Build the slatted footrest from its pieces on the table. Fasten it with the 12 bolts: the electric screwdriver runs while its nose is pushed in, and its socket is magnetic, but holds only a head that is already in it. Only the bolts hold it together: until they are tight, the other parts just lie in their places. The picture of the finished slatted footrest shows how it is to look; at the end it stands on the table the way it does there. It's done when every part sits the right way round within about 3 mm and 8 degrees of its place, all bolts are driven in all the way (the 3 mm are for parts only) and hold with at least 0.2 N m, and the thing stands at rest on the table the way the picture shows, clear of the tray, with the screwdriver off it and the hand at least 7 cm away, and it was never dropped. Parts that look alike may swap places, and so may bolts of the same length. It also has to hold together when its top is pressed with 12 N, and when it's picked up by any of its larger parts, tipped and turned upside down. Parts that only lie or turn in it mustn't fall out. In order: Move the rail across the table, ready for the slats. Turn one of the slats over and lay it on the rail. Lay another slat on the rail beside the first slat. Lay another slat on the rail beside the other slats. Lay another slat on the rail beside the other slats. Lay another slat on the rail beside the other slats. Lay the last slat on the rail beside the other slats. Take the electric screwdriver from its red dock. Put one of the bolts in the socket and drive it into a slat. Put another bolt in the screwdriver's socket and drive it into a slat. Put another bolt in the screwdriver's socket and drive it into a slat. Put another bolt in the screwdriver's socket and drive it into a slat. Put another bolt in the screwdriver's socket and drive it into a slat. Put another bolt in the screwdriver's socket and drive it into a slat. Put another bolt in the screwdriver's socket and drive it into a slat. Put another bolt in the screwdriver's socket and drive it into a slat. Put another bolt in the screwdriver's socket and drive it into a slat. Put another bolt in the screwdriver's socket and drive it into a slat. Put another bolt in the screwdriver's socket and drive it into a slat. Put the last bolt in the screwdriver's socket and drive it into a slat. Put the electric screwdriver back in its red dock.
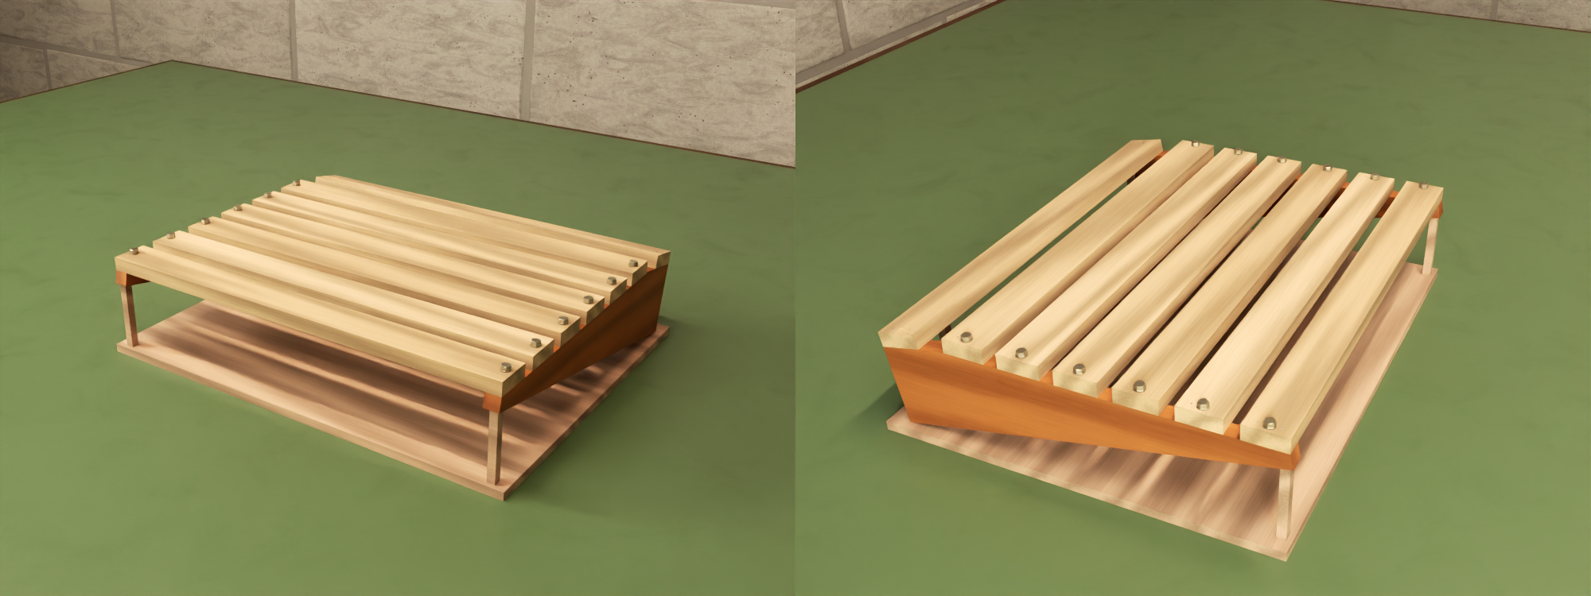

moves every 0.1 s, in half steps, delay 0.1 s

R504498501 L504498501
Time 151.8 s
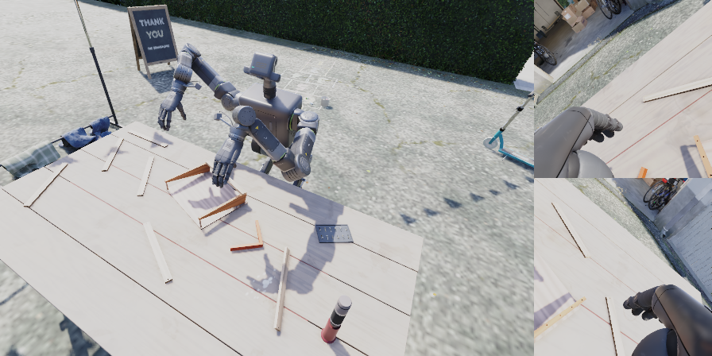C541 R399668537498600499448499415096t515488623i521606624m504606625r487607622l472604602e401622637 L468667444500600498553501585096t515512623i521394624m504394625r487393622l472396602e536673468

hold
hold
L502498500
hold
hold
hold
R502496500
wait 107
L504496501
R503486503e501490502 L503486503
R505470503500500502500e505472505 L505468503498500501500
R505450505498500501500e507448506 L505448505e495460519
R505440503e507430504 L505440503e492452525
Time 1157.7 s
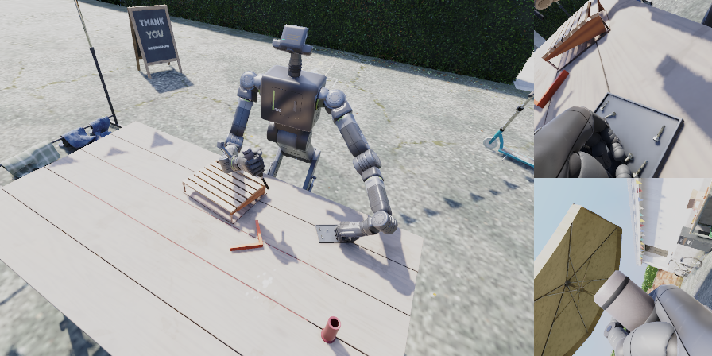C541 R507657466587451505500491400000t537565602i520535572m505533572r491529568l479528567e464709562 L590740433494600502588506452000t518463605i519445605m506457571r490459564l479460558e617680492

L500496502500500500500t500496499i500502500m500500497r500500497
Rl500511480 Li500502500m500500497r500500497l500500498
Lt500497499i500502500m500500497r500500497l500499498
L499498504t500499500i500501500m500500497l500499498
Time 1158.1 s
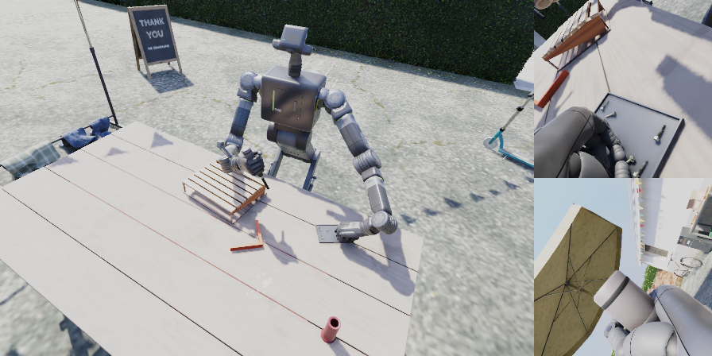C541 R506657466587451505500491400000t537565602i520535572m505533572r491529568l479528567e464709562 L590739433494600502587506452000t518460604i519447605m506457567r490460560l479460554e617680491

Lt500499501i500501501m500499498r500499498
L499498504t500501501i500500501
Lt500500501r500500501
Lt500500499i500500499m500501501l500500501
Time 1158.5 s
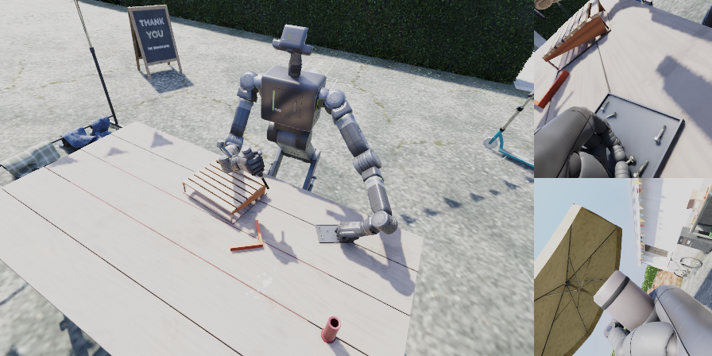C541 R506657466587451505500491400000t537565602i520535572m505533572r491529568l479528567e464709562 L590739433494600502587507452000t517460605i519447606m506456565r490459558l479459553e617680491

Rm501509485 Lt500501499i500499499m500501501
Lt500502499i500498499
hold
hold
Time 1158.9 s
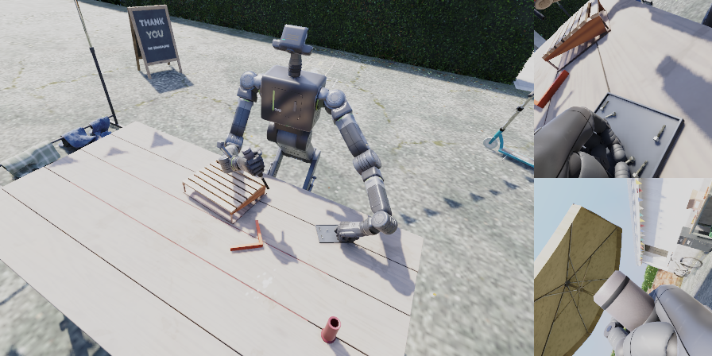C541 R506657466587451505500491400000t537565602i520535572m506533572r491529568l479528567e464709562 L590740433494600502587506452000t517461604i519445605m506457566r490459560l478459554e617680492

Rm500509485
hold
L500498502
Rt497506496 L500502502
L499504504
L499506504
hold
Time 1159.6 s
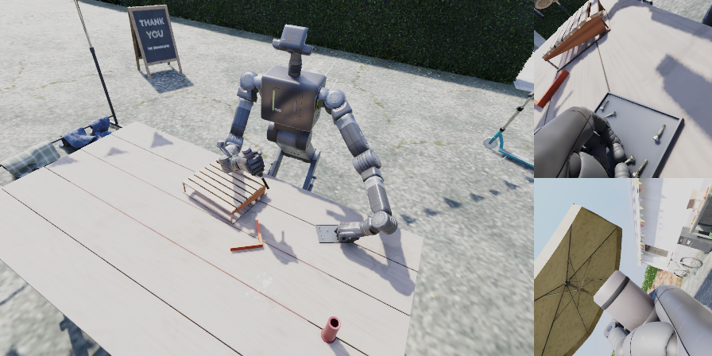C541 R506657466587451505500491400000t536565601i520535572m506533572r491529568l479528567e464709562 L590740433494600502588506452000t517462604i519445605m506457566r490459560l478459554e617680491

Lt500501503i499499502m500500508r500500506l501501506
Rm499509485 L499504504t500501502l501501505
Lt501498501i500501500m500499504r500500503l500501502
Rt497505497 Lt501495499i501504499m500500497r500500497l500500497
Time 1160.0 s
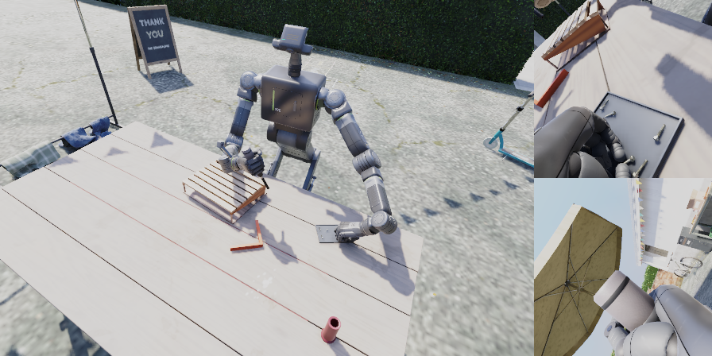C541 R506657466587451505500491400000t536566601i520535572m505533572r491529568l479528567e464709562 L590740433494600501588506452000t518462605i519444607m506457573r490460565l479461559e617680491

L499502504i501505498m500500497r500500497l500500497
Lt501495499m500500497r500500497l501499498
Li500503499m500500497r500500497l501499498
Rm500509485 Lt500495498m500500497l500499498
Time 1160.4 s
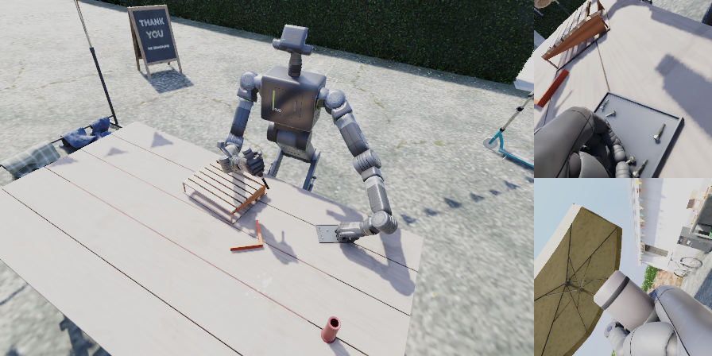C541 R507657466587451505500491400000t536565601i520535572m505533572r491529568l479528567e464709562 L590740432494600502588506452000t518461605i519447605m506457568r491460561l479460555e617680491

Lm500500497r500500497l500500498
Lt500497499i500500501m500500497r499499498l500500498
Lm500499498l500499499
Rr499514483l499511480 Lm500499500r499499500
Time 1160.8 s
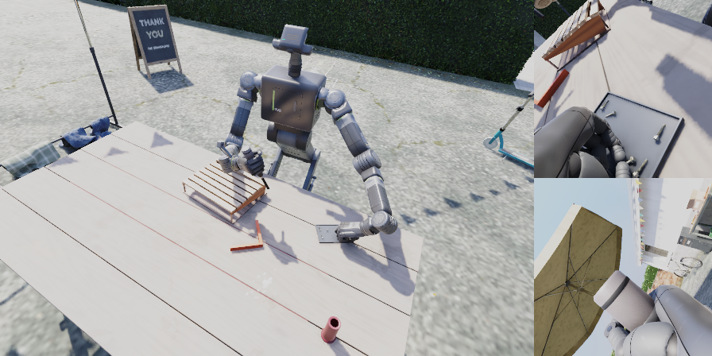C541 R506657466587451505500491400000t536565601i520535572m505533572r491529568l479528567e464709562 L590740432494600502588506452000t518461605i519447606m506457565r490459558l479460553e617680491

Rt498505498 Lt500498499l500500501
Ri502510483 Lt500499500m500500501l500501500
Lt500501500i500500499m500501500r500501500
Lt500502500i500499499
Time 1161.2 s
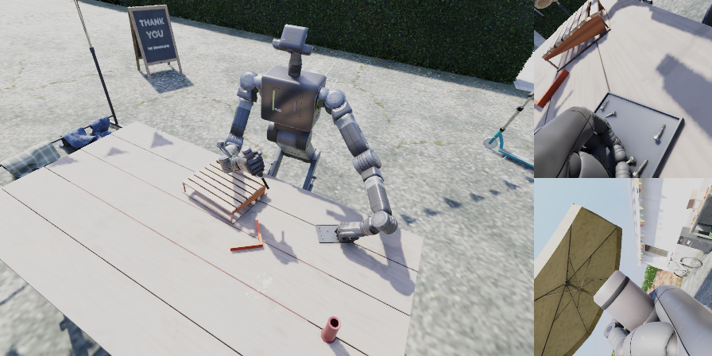C541 R506657466587451505500491400000t537565602i519535572m505533572r492529568l479528567e464709562 L590740432494600502588506452000t518461605i519446607m506456566r490459558l478459553e617680491

Lt500503500i500498499
Lt500503500i500497500
Lt500505501i499496500
Rt497506496l500511480 Lt500506502
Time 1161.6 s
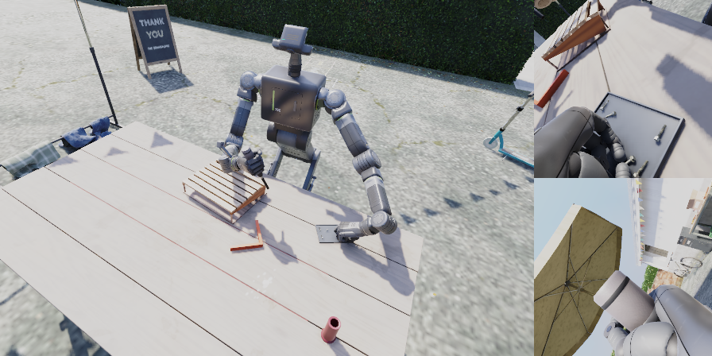C541 R506657466587451505500491400000t537565602i519535572m505533572r491529568l479528567e464709562 L590740433494600502588506452000t518462604i519444606m507457565r490460558l478460553e617680491

Lt500506502
Lt500506501
Rr498514483 Lt500505501
L503504503
L506504501
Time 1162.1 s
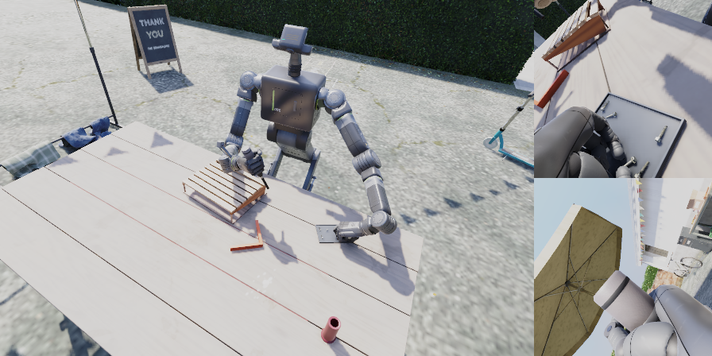C541 R506657466587451505500491400000t536565602i519535572m505533572r491529568l479528567e464709562 L590739433494600501587506452002t518466604i519442606m507457565r490460558l478460553e617680491

Lt500504503
Rm501509485 Lt500502503i500500502m500500509r500500508l501501507
L503504505t500503502i500499502
Lt500500501i500502500m500499506r500500505l500500504
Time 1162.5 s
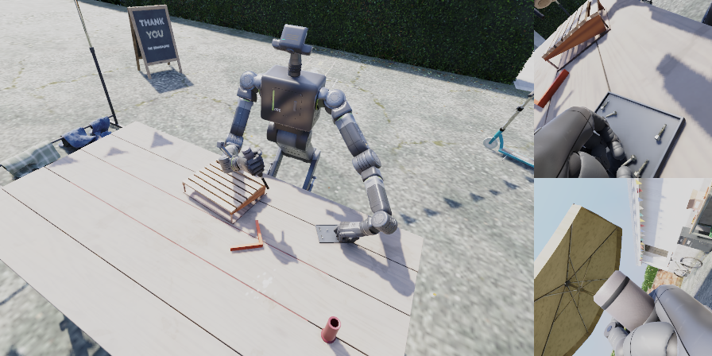C541 R506657466587451505500491400000t536565602i519535572m506533572r491529568l479528567e464709562 L590739432494600501588506452001t518466605i518441607m507457570r490460562l479461556e616679491

Lt500497499i501505498m500499498r500499498l500499498
Rm500509485 Lt500496499m500500497r500500497
Li501504498m500500497r500500497
Lt500498500i500502500m500500497r500500497l501499498
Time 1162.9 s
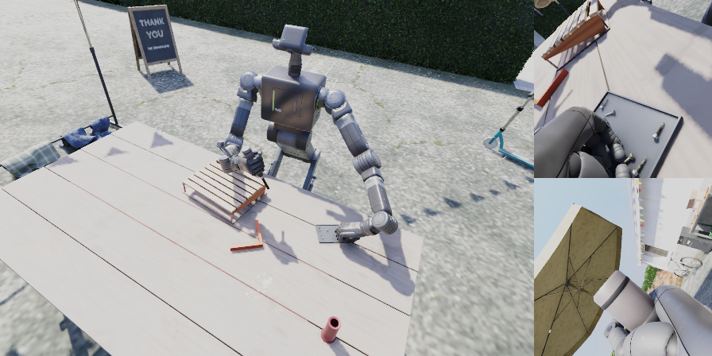C541 R507657466587451505500491400000t536565602i519535572m506533572r491529568l479528567e464709562 L591740432494600502588506452000t518463604i519446605m507457570r490460562l479460556e617679491

Lt501497500i500502500m500500497l501499498
Lt501498501i500501501m500500497r500500497l500499498
Lt500496500i500503500m500500497r500499497l500500498
Rt498505497 Lt500496499i500503499m500500497l500500498
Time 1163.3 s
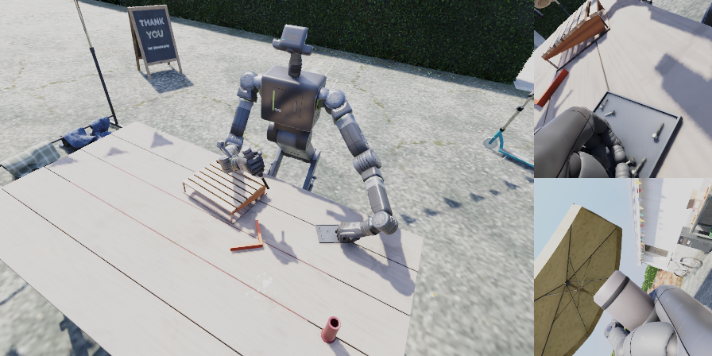C541 R506657466587451505500491400000t536565602i519535572m506533572r491529568l479528567e464709562 L591740432494600502588506452000t518462605i519447606m507456567r490459560l479459554e617679491

L499504504t501495498i501504498m500500497r500499497l500500498
Lm500499498r500499498
Rm499509485 Ll500499499
Lm500499499r500499499l500499499
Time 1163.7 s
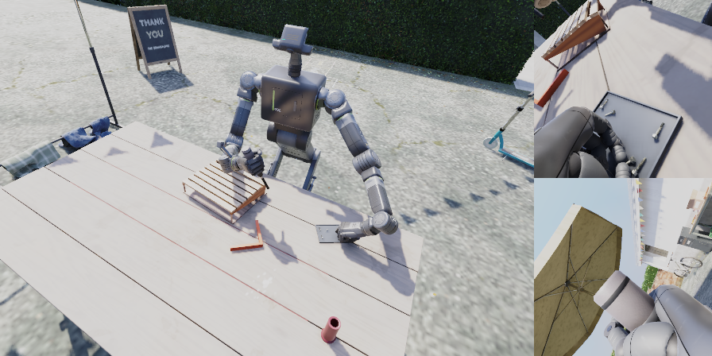C541 R506657466587451505500491400000t537565602i519535572m506533572r491529568l479528567e464709562 L591740432494600502588506452000t518462605i520448606m507456564r490458557l478459552e617679491

L499502506t500495498i500504498r500499499
hold
hold
Ri503510482
hold
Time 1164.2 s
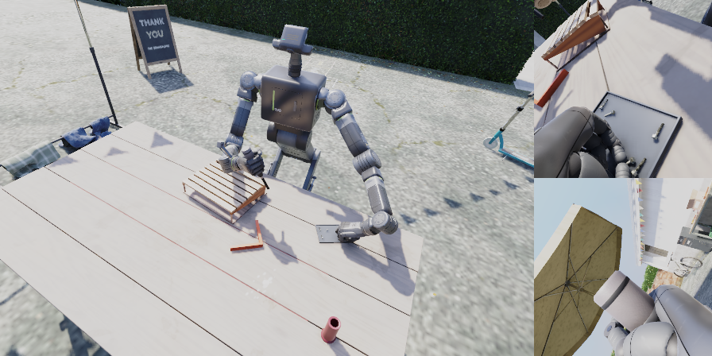C541 R506657466587451505500491400000t537565602i520535572m505533572r491529568l479528567e464709562 L591740432494600502588506452000t517462605i519448606m507455563r490457556l478458551e617679491

Rm500509485
Le468526502
Rl499511480
L497504505
hold
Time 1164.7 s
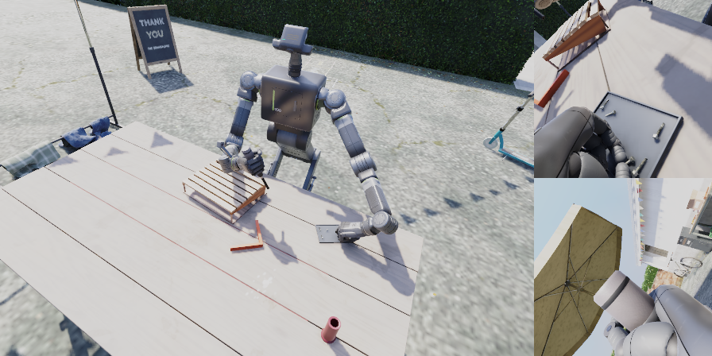C541 R506657466587451505500491400000t537565602i520535572m505533572r491529568l479528567e464709562 L591740432494600501588506452000t517461605i519448607m507455563r490457556l478458551e613682492

L499502504
L499500504
L499496506t501495498
L499488506
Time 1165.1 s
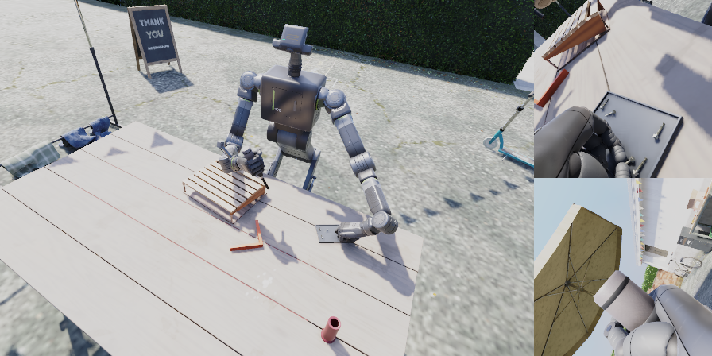C541 R506657466587451505500491400000t537565602i520535572m505533572r491529568l479528567e464709562 L591740432494600502588506452000t517461605i519448607m507455563r490457556l478458551e613682491

L499478506i501505498
Rr499514483l500511480 L497462505502496500500
Ri502510483 L492452508504490501500
Rt497506497 L479450511509480504500i501505497
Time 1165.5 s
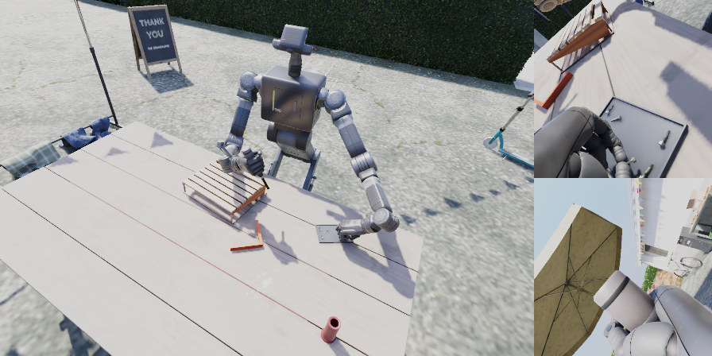C541 R506657466587451505500491400000t537565602i520535572m505533572r491529568l479528567e464709562 L590734433494600503589507455000t518461605i519448607m507455563r490457556l478458551e615683493

L465458516515470506500
L448472518523458508500
L439484520529448509500
L434490523532444510500
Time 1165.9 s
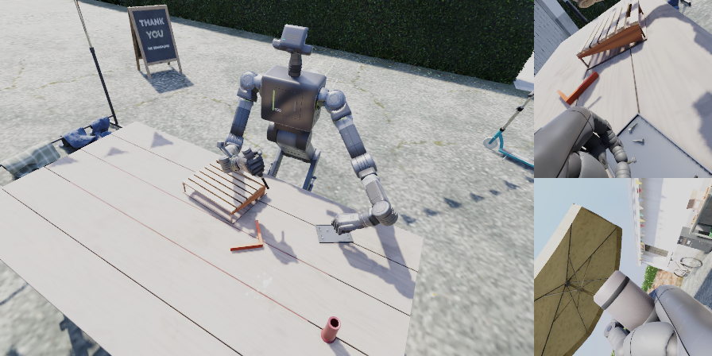C541 R506657466587451505500491400000t537565602i520535572m505533572r492529568l479528567e464709562 L582728435488599512596515476000t518461605i519448607m507455563r490457556l478458551e616686496

L440492524534446511500
L440494526538448514500
L442496527541450517500
R501496502m501509485r498514483 L443496529543452517500
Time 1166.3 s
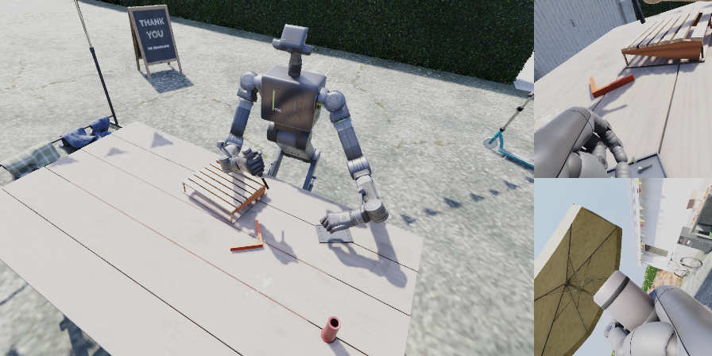C541 R506657466587451505500491400000t537565602i520535572m505533572r492529568l479528567e464709562 L570727439473592529596523518000t518461605i519448607m507455563r490457556l478458551e615695502

R506496500 L447496530545456517500
R515498498 L449496532547456518500
R526498494 L453494530548458520500
R538500489 L460494527551460519500
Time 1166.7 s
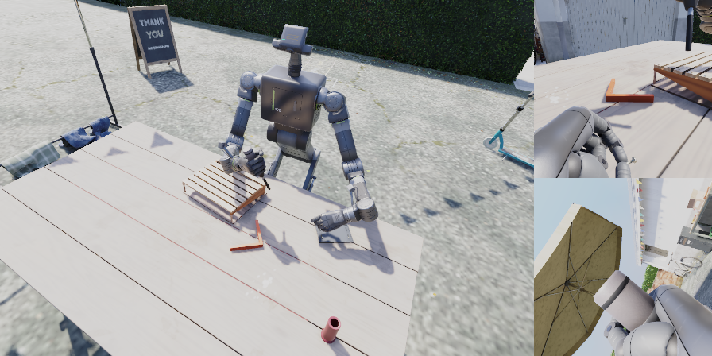C541 R508657465587451505500491400000t537565602i520535572m506533572r491529568l479528567e465709561 L559726445451575544582523553000t518461605i519448607m507455563r490457556l478458551e612704510

R547500485m500509485e515494483 L465492526553464519500
R554504481e505488479 L467490525552466521500
R557506479e501484478 L469490523554468522500
R559504480e506482475 L471488524554470522500
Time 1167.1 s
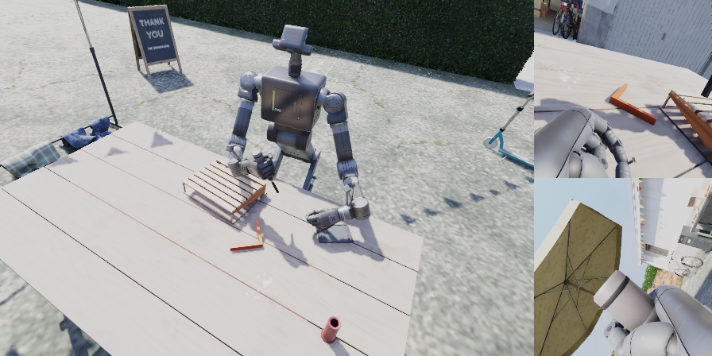C541 R518658461587451505500491400000t537565602i520535572m506533572r491529568l479528567e468708558 L551724450430549551563509577000t518461605i519448607m507455563r490457556l478458551e609711519

R560504482e508482475 L473486524552472521500
R560506482e510482476 L474482522543476517500
R556508483m499509485e512482476 L473478516534480513500
R549506485e514484477 L477474511524486510500
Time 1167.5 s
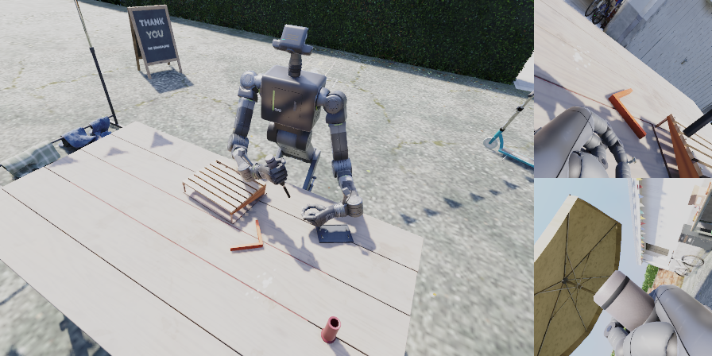C541 R530660457587451505500491400000t537565602i520535572m506533572r491529568l479528567e470704553 L546721454416522549548488587000t518461605i519448607m507455563r490457556l478458551e605716528

R538504489e511486482 L482476508515492506500
R529500493 L489480503
R517498496i502510482e504490491 L493486502
Rl499511480
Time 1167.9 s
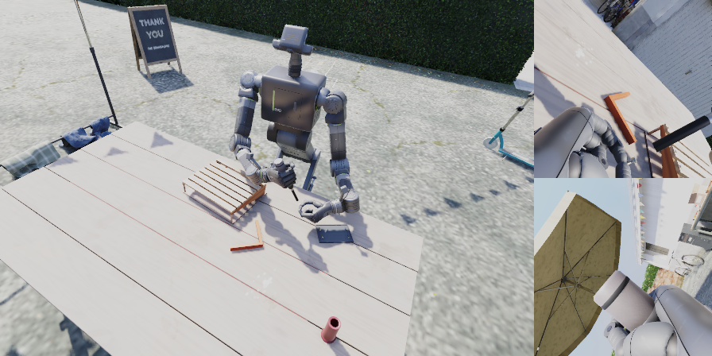C541 R537661454587451505500491400000t537565602i520535572m505533572r491529568l479528567e474702550 L542717454412514546543482588000t518461605i519448607m507455563r490457556l478458551e603718531

L497494503
hold
hold
hold
Rm500509485
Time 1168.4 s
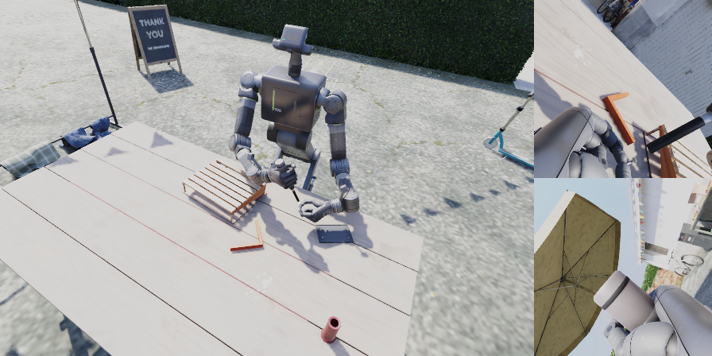C541 R538662454587451505500491400000t537565602i519535572m505533572r491529568l479528567e474701549 L542716454413514546544482588000t518461605i519448607m507455563r490457556l478458551e603718531

hold
hold
Rl500511480
hold
hold
hold
Li501505496
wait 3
